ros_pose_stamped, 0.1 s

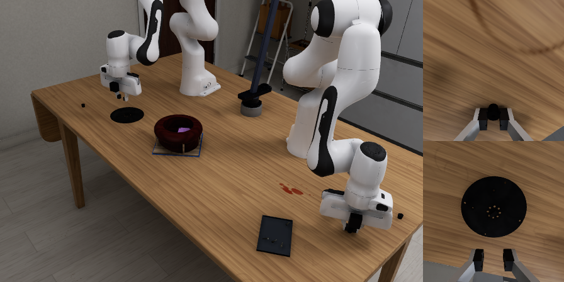R 488 -329 100, 1 0 -100, -32 95 -1, 26. L 329 735 19, 0 1 -100, -50 87 0, 15. Camera 1236 1090 859, -57 -63 -53, -75 66 3
right_pose: {position: {x: 0.4880, y: -0.3286, z: 0.1004}, orientation: {x: -0.161, y: 0.987, z: -0.003, w: 0.005}}
right_gripper: {position: 0.0255}
left_pose: {position: {x: 0.3292, y: 0.7350, z: 0.0189}, orientation: {x: -0.259, y: 0.966, z: 0.003, w: 0.001}}
left_gripper: {position: 0.0151}

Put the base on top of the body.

right_pose: {position: {x: 0.4875, y: -0.3289, z: 0.1000}, orientation: {x: -0.171, y: 0.985, z: -0.003, w: 0.005}}
left_pose: {position: {x: 0.3294, y: 0.7348, z: 0.0190}, orientation: {x: -0.259, y: 0.966, z: 0.002, w: 0.000}}
left_gripper: {position: 0.0104}
